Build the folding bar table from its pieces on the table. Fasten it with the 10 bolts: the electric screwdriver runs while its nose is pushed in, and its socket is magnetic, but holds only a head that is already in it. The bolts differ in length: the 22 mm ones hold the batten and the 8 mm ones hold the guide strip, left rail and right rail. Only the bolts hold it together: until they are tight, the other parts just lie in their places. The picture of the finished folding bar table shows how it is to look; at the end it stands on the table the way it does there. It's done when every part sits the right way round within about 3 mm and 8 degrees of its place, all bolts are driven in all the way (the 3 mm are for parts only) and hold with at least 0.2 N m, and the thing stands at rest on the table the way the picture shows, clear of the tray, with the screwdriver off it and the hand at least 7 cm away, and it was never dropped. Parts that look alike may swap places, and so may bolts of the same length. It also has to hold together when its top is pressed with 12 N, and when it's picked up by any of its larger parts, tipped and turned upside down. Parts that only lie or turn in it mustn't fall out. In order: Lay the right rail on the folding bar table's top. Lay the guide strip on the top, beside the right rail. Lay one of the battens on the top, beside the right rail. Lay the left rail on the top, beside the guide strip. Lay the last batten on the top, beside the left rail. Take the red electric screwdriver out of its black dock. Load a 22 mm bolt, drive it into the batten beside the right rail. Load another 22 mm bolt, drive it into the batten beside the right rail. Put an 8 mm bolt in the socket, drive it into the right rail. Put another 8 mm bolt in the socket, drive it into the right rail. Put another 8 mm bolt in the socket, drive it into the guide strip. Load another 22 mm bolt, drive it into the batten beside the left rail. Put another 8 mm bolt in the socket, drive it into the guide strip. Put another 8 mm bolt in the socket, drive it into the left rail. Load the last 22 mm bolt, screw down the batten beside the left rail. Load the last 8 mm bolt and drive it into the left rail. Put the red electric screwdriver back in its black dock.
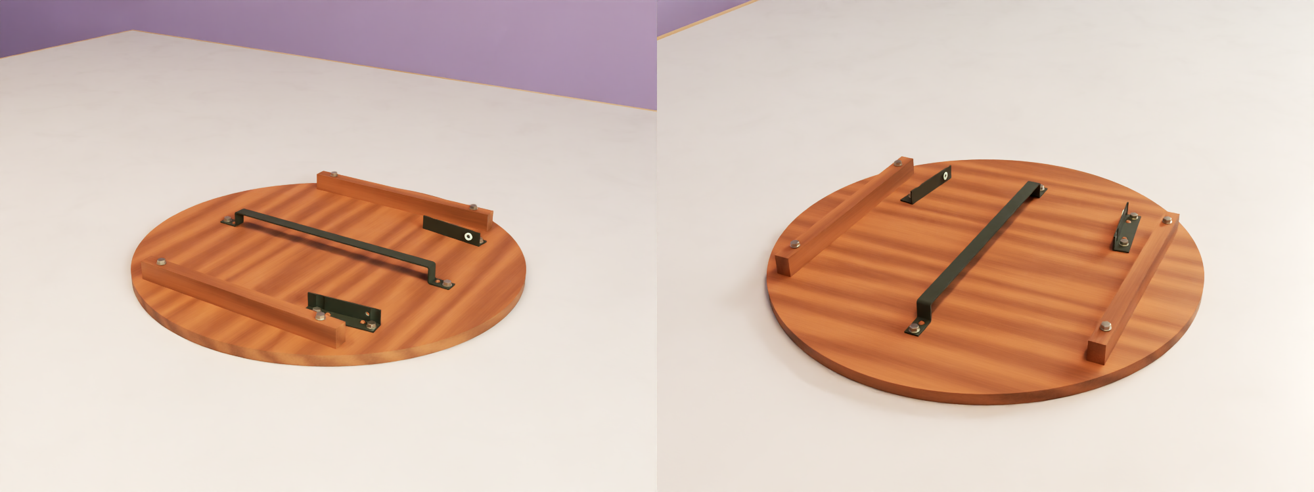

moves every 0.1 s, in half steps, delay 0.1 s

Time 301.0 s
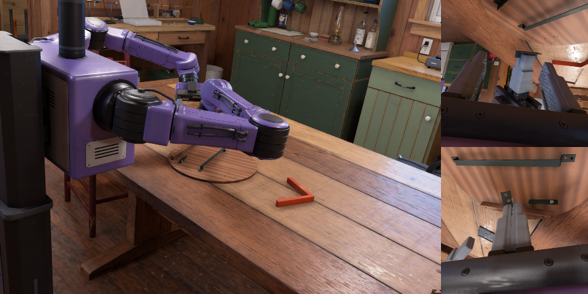C524 R504644583490589544451534420000e537594480 L493633597519569430596501527069e400577629

R536512475470576525500
R536512477470576523500e499478510
R538514478472576519500
R536516477472578517500
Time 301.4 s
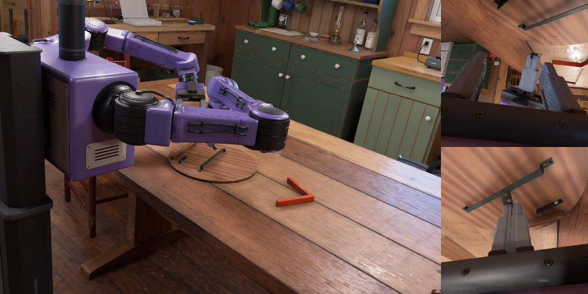C524 R510646579493595532417512446000e537590481 L493632597519569430596501527069e400577629

R536518475473578513500e499482512
R536518475474580511500
R534520475474580509500
R536520477475580507500e497482518
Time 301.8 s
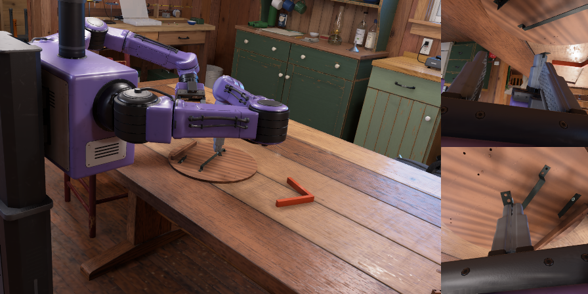C524 R516649575496598519401498488000e537587484 L493633597519569430596501527069e400576629

R534520477476580503500
R534520477477578502500
R529530479479568500500e497492518
R523544484485552500500 Le500504500
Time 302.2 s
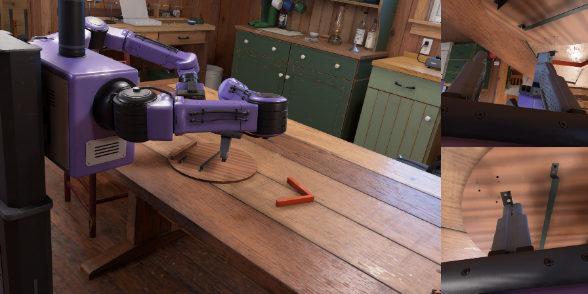C524 R522653571499600506406497535000e536584487 L493633597519569430596501527069e400576629

R513552491492532500500
R506552495
R502534499498506499500
R500518500
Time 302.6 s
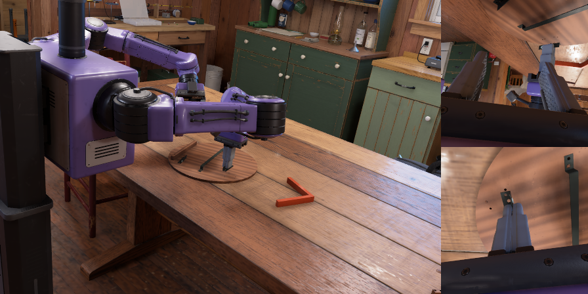C524 R524661569500600500415500552000e536588489 L493633597519569430596501527069e400576629

hold
R500502500
hold
hold
hold
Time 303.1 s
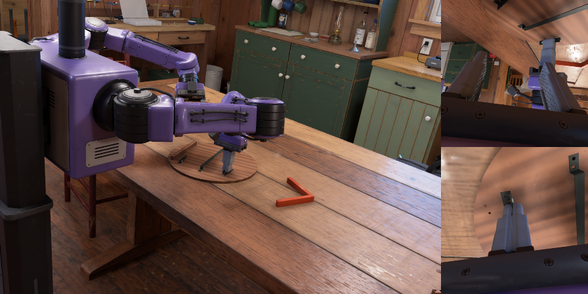C524 R524663569500600500415500552000e536588489 L493633597519569430596501527069e400576629

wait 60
R500500500
R502504501
R502508501
R502510501
R502508501
R502508501
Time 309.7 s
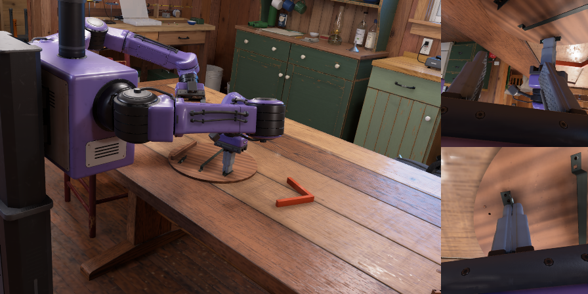C524 R525664569500600500415500552000e536589489 L493633597519569430596501527069e400576629

R501506498
hold
hold
hold
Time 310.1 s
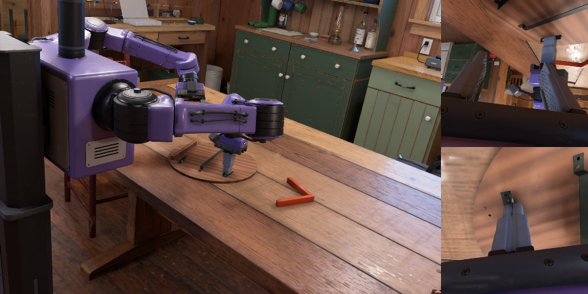C524 R525665569500600500415500552000e536589489 L492633597519569430596501527069e400576629

hold
hold
hold
hold
hold
hold
hold
hold
hold
hold
hold
hold
hold
hold
hold
L500500500
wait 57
R500500500500500500514
R502486501
R502468501
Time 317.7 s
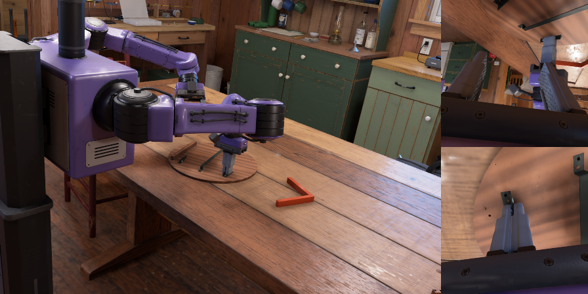C524 R525664569500600500415500552014e536589489 L493633597519569430596501527069e400576629

R502448501
R500438500
R499442502
R499452502
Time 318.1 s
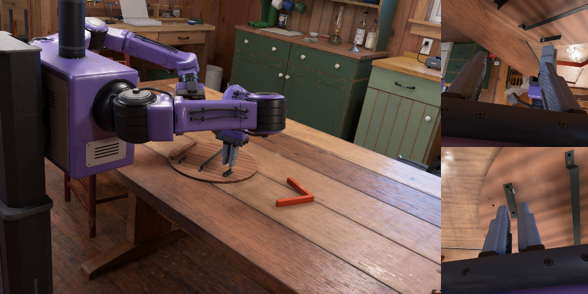C524 R525655569500600500415500552014e536583488 L492633597519569430596501527069e400576629

R499472502
R500486500
hold
R500498500
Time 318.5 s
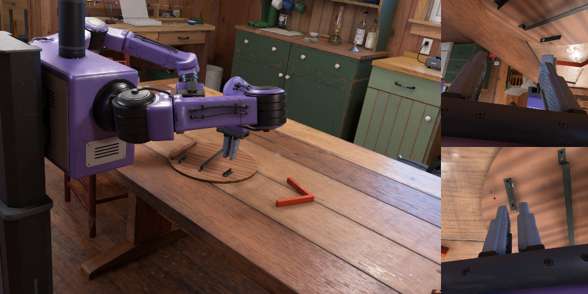C524 R525651570500600500415500552014e535581488 L493633597519569430596501527069e400576629

hold
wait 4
R501500498 L501500498500502500500 B501500497
R502500492500502500500 L506500495 B502500490
R509500482500504500500e506506481 L514500487500504500500 B503500480
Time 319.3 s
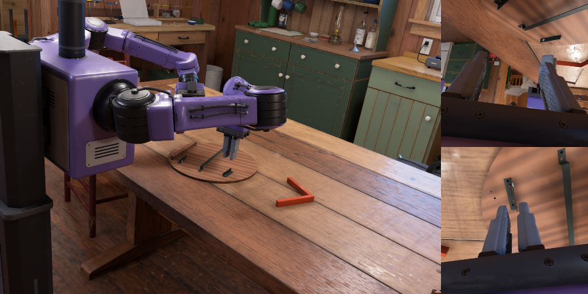C524 R525651569500600500415500553014e536581487 L493633597518569430597501526069e402577629

R518500468500508500500 L523500478500508500500 B505500470
R521500458500510500500 L530500469502510501500 B507500461
R521502456499510502500 L531502465502510501500e544510479 B508500453
R517502457499510502500 L528500467500510500500 B509500446
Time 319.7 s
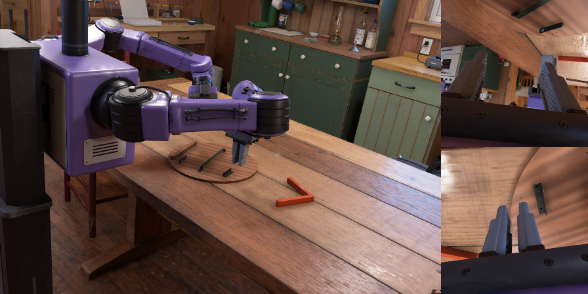C524 R535651554500600500424500564014e535582468 L507633586508569428599501512069e424576628

R512500460500508500500 L524500467500510500500 B510499439
R509498461500508500500 L520498466500508500500 B512499433
R507500462500508500500 L518500468500508500500 B513499428
R505500468500508500500 L514500473500506500500 B513499425
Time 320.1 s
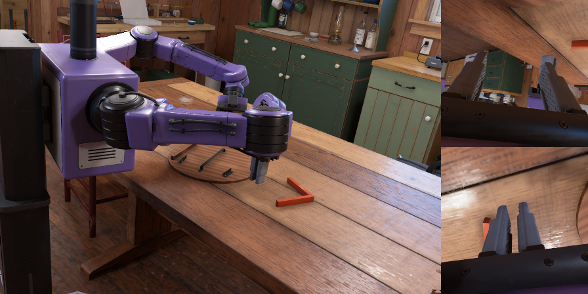C524 R547651525500600500441500581014e528582441 L527633563490569429599501487069e457578620

R502500473500506500500 L509500478500506500500 B513499421
R498498479500504500500 L506498481 B514499419
R497500482500504500500 L503498484500502500500 B514499418
R499500489 L503500490500502500500 B514499419
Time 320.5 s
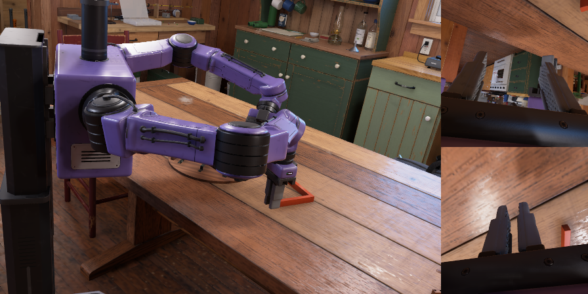C524 R552651491500600500465499594014e511582414 L543633532471569434592501461069e490578606

B514499421
R499498502 L499500502 B514499423
R502500507500498500500 L498500508500498500500 B513499427
R505500512500496500500 L499500512500496500500 B512499432
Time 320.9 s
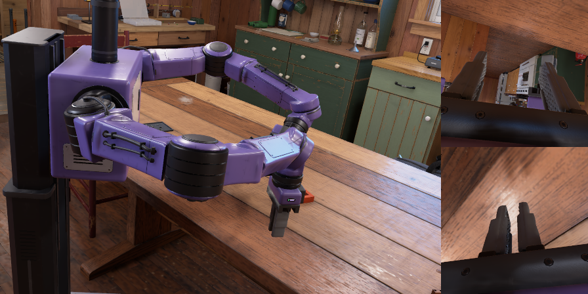C524 R549651460500600501489499599014e492582397 L551633503456569443580501440069e516579587

R507500519 L501500519 B511499437
R510498524500494500500 L502498521500494500500 B509499444
R513498527500494500500 L505498526500494500500 B508499452
R516498530500492500500 L505498533500492500500 B507499460
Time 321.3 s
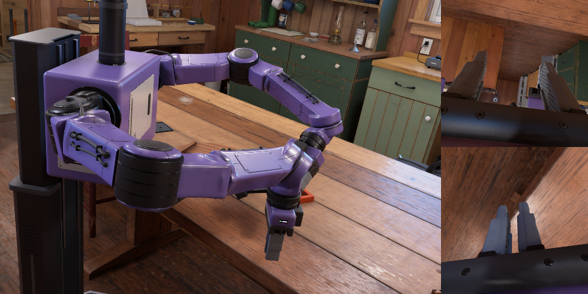C524 R544651441500600501505499600014e478582389 L552633483447569451569502428069e531578574

R520500533500492500500 L508498538500492500500 B506499468
R523500536500490500500 L509500540500490500500 B504500477
R524500538498490499500e534504525 L510500543500490500500 B502500487
R526498541498490499500 L510500545500490500500 B502500495
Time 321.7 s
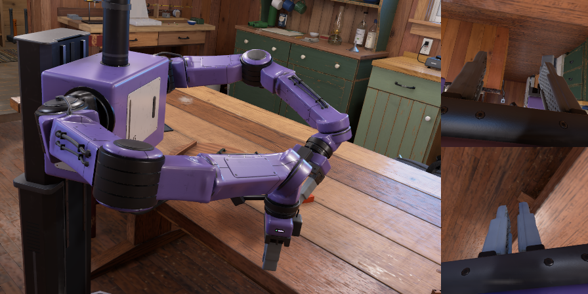C524 R543651436499600501509499600014e477581389 L553633478446569453567502425069e537577573

R524498540500490500500 L510498543498490499500 B507500499
R520500533500492500500 L509500534500492500500 B511500500
R517502522 L510502522 B510500501
R511502512500496500500 L505502512 B505500504
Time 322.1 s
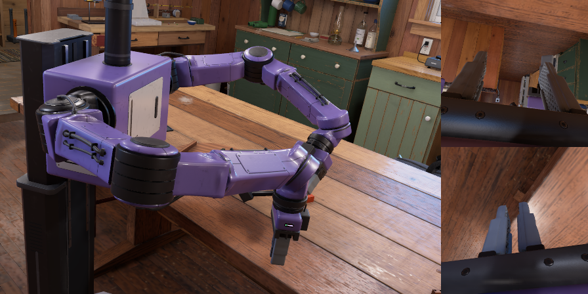C524 R549651441499600500504500600014e485582392 L557633483448569450570501429069e539576578

R504498514 L498498514500498500500 B504500511
R506496523501494498500 L497496524501494498500 B506500522
R517500536500492500500 L508500538500490500500 B509500534
R528502546500490500500e530508532 L513504548500488500500 B512500546
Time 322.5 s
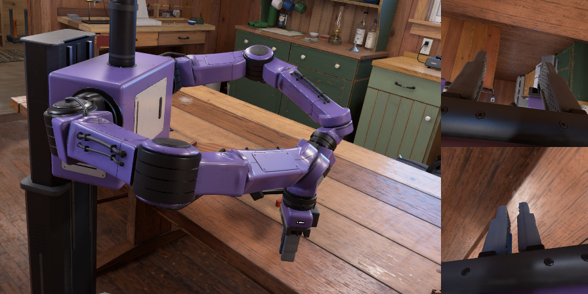C524 R556651448500600501497499600014e497581397 L560632491452570447575501434069e537575588

R527502552500488500500 L510502553498488501500 B515500555
R520500552500488500500 L501498552498490499500 B518501563
R513498548500488500500 L497498547500490500500 B519501570
R510498543500490500500 L496500541500492500500 B520501575
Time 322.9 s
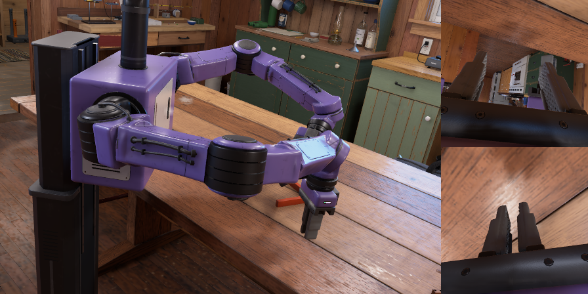C524 R574651477499600500473499596014e528582416 L569632519466569436589501454069e523575611

R506500535 L495500532500492500500 B522501578
R502500528501494498500 L495498526500494500500 B523501580
R501500519 L495500517 B522501581
R499500512 L497500512 B521502579
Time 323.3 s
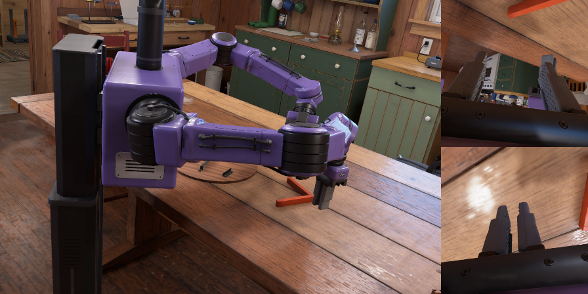C524 R588651514499600500448499585014e557582442 L571633553485569430598501479069e503575630

R499498502 L497500503 B520501575
R500498492500502500500e500506492 L502500492500502500500 B519501568
R504500478500504500500 L508500481500504500500e517506492 B517501561
R506500471500506500500 L514498475500506500500 B515501552
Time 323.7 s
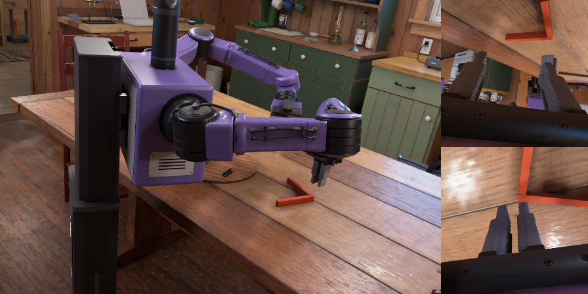C524 R591651545499600500431500572014e576583466 L567633580500569428600501501069e486575639

R509500463500508500500 L517498470500508500500 B512501541
R511498455500510500500 L523500463500510500500 B509500530
R513498448500512500500 L529500458502512501500 B505500518
R517498442500512500500e501500446 L530498453502512501500
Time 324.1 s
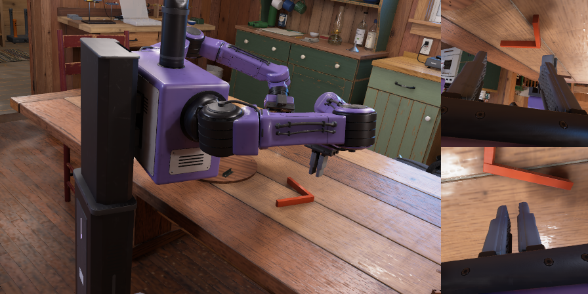C524 R593651555499600500426500568014e584582473 L566633589504569428600501507069e484576640

R515500442500512500500 L530498453500512500500
R512500451500510500500 L524498459500510500500
R508500467500508500500 L518500474
R505500483 L510500488500504500500
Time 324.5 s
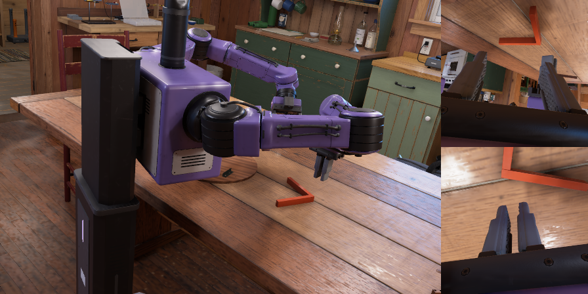C524 R596651547500600500431500572014e584582465 L571633582499570428600502501069e491576636

hold
hold
hold
hold
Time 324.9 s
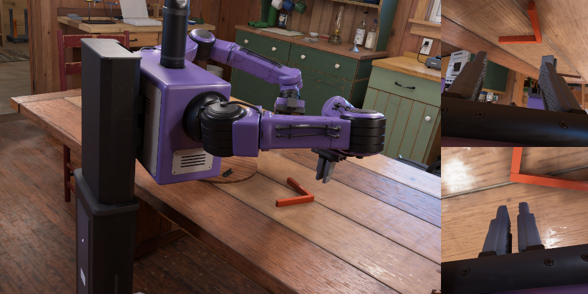C524 R596651545500600500432500573014e584582464 L572633581498570428600501499069e492576635

hold
hold
R498500501 L498500499
hold
R500500500 L500500500
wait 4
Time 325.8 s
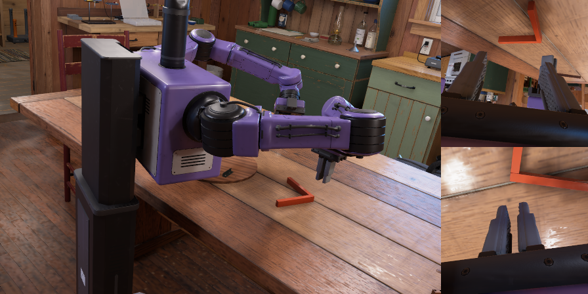C524 R596651545500600500432500573014e584582464 L572633581498570428600501499069e492576635

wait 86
R505498491500502500506
R519496472501504498500
R538492449502508494508
R557488425502514492500e490500433
R571486408503518490505
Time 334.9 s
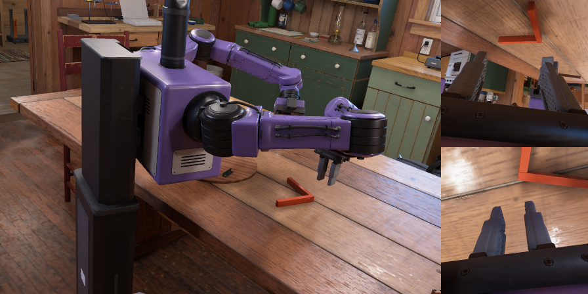C524 R600650540501600501434501575028e584581457 L572633581499569428600501499069e492576635

R576484397501518490500
R579484394501518490503e476506418
R578482396501518490500
R580484396503520488500
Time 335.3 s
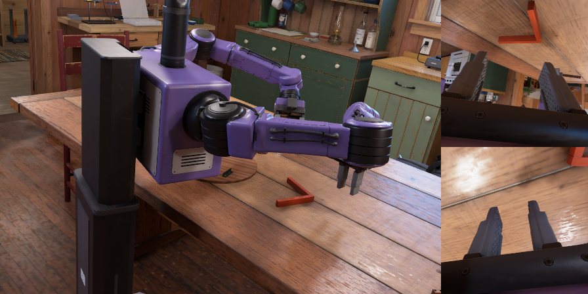C524 R613648523507600502443503582036e580582443 L572633581498570428600501499069e492576635

R580486398503520488500
R580490396503520488500e472514440
R579494394503520490500
R580496390503520490500
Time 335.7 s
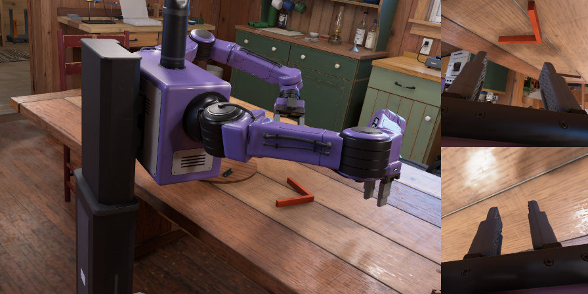C524 R627646505514599503453504588036e575584432 L572633581499569428600501499069e492576635

R578498389503518488500
R578502389505518489500
R577506391505518489500
R579510394505520489500e481516474
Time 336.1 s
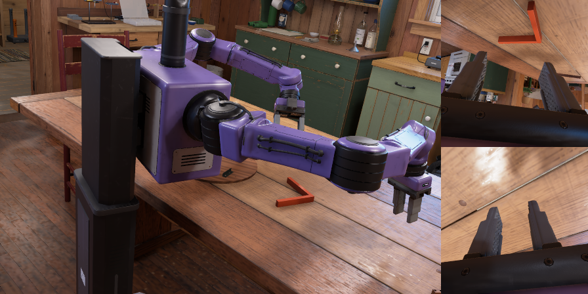C524 R640646487520598504463504593036e570585425 L572633581499570428600501499069e492576635

R578512396505520489500
R580514396505520489500
R581514394505518489500
R578516398506518487500
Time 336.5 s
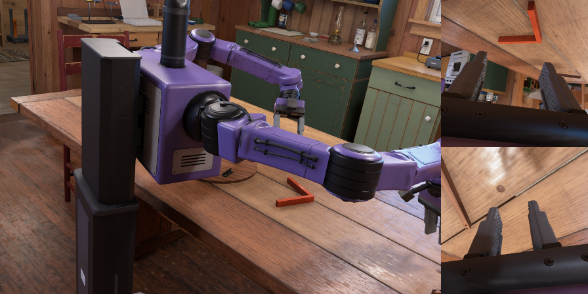C524 R654648469526597504474503597036e569587423 L572633581499570428600501499069e492576635

R574516405507516490500
R563514418505514489500
R549512437504512493500
R533508458502508494500
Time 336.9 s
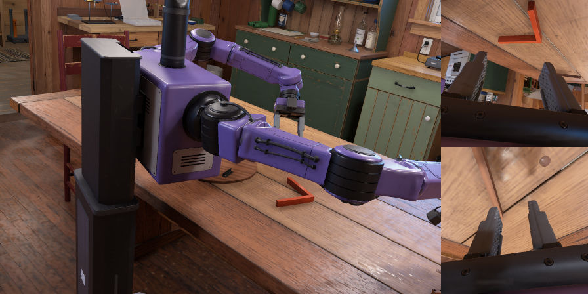C524 R666651453531595505483500599036e570588425 L572633581499570428600501499069e492576635

R519504478501504496500
hold
hold
hold
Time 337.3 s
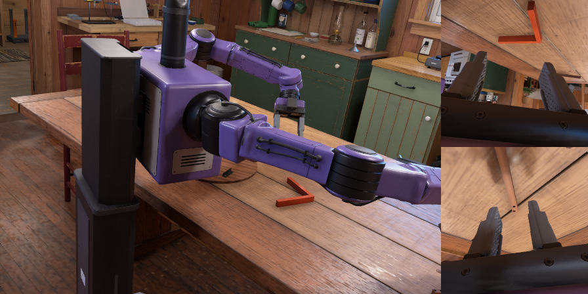C524 R669651449533594505486500599036e571588426 L572633581499570428600501499069e492576635

hold
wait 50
R502506501500500500495
R507524498
R514544496500502500500
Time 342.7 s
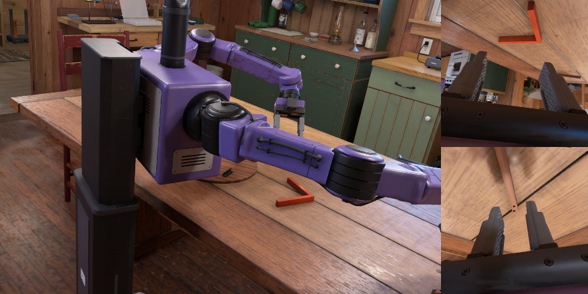C524 R670653449534594505486500599031e571589426 L572633581499570428600501499069e492576635

R520556495e519524526
R521558498
R518550501
R516538503501500498503
